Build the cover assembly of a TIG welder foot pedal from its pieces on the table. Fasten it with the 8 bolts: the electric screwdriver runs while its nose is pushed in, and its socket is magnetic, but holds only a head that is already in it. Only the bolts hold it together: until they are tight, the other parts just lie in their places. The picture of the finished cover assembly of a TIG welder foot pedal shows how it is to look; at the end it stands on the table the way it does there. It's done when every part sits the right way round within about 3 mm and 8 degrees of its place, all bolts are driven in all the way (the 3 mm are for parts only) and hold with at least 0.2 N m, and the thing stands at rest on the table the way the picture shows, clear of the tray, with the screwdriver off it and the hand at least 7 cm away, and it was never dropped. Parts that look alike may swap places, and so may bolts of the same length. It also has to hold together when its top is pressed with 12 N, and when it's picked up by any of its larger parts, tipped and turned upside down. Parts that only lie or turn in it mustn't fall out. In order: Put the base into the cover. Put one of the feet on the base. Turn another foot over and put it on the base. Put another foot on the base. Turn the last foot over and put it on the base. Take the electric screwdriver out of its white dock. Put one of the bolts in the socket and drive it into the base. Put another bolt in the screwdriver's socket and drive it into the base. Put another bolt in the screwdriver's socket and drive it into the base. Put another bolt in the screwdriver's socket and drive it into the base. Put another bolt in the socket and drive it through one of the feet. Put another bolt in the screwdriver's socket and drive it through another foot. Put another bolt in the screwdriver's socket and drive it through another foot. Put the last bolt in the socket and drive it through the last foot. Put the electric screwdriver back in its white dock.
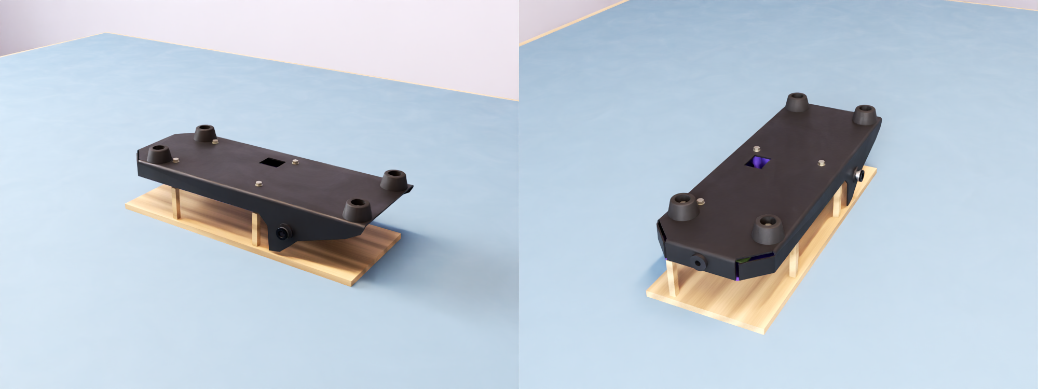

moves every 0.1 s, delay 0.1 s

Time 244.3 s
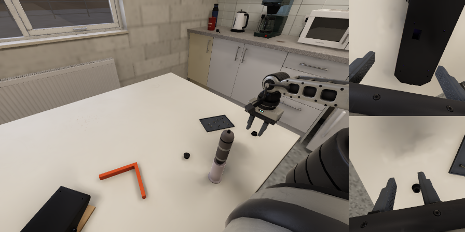C538 R582607362500600500437500578040e609538297 L407597260500600499596500473110e382551193 E461538

R500487500
hold
hold
hold
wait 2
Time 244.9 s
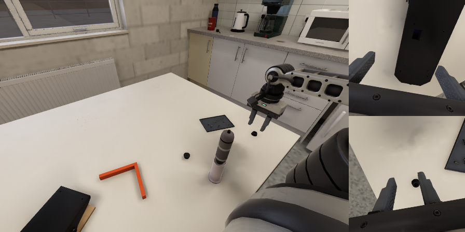C538 R582603362500600500437500578040e609538296 L407597260500600499596500473110e382551193 E461538

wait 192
R501501502
R507507509
R514515516
R521522523
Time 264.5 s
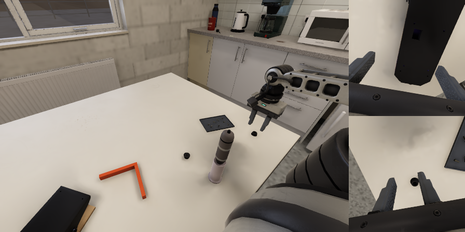C538 R585606366500600500437500578040e608537299 L407597260500600500596500473110e382551193 E461538

R523525526
R518525521
R511524513
R506520506
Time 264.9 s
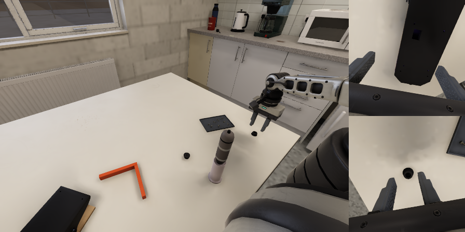C538 R593618375500600500437500578040e602537308 L407597260500600500596500473110e382551193 E461538

R502515502
hold
R500502500
R500500500
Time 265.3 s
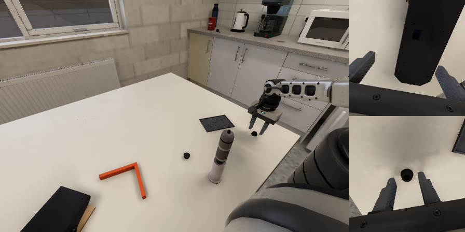C538 R593621375500600500437500578040e601537310 L407597260500600499596500473110e382551193 E461538

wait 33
R500501500
R500505500
R500510500
R500511500
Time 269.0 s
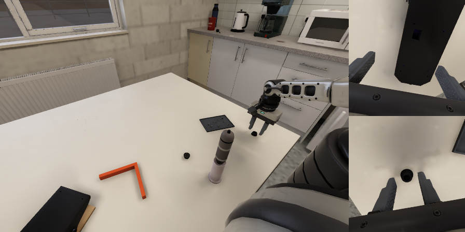C538 R593622375500600500437500578040e600537311 L407597260500600499596500473110e382551193 E461538

R501510500
R501506500
hold
hold
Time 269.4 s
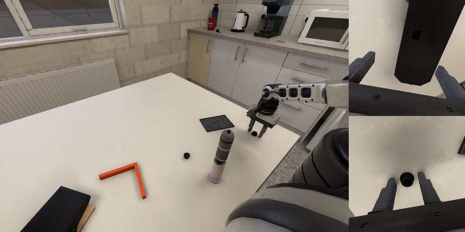C538 R593626375500600500437500578040e599537312 L407597260500600499596500473110e382551193 E461538

R500500500500500500460
hold
hold
hold
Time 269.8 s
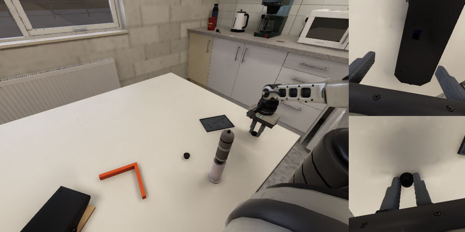C538 R593626375500600500437500578023e599537312 L407597260500600499596500473110e382551193 E461538

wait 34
E501500
E513502
E539507
E572513
E605519
E630524
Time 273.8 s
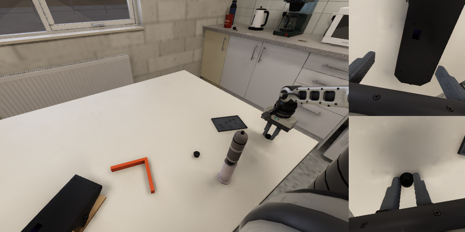C540 R618625356500600500452500588023e613536293 L414596277500600499590500456110e378550215 E472540

E644526
E647527
E637525
E615521
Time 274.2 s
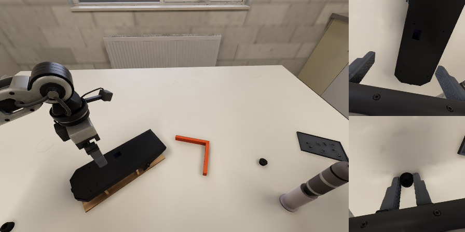C547 R670623267500600500511500599023e630534218 L457593318500600500549500413110e392548288 E506546

E583515
hold
hold
hold
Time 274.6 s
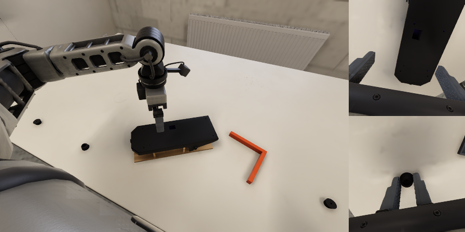C550 R672622208500600500544500590023e618532175 L490592328500600500516500401110e419547322 E526550

hold
hold
hold
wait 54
R500498500 L498500500500501500494
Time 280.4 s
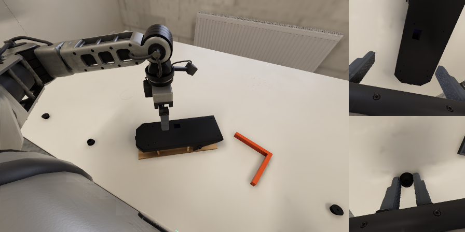C550 R672622205500600500545500589023e617532174 L491592328500600500515500401110e420547323 E527550

R499490500 L489502502
R498480501 L478504504500502500490
R494468505 L465505506500503499500
R489461510 L457506507500503500490
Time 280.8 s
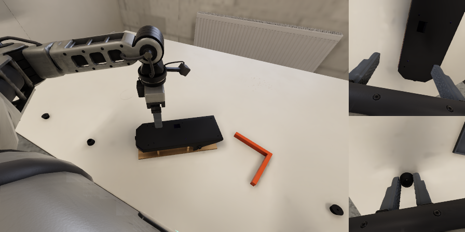C550 R670611207500600500545500589023e615532169 L480594330500600500511500401084e411545318 E527550

R482459515 L451506507500504500500
R477460519 L450505508500505500491
R473462522 L450505508500504500500
R470465525 L451505509500504500491
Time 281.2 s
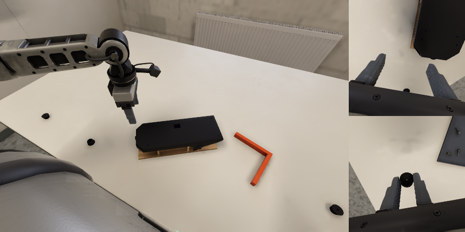C550 R660594215501600500545500589023e611531163 L459596333500600500505500400065e395537305 E527550

R467468528e498503498 L450505509500505500500
R465471528 L450505509500505500491
R465474529 L450505509500505500500
R464477530 L451504509500505500491
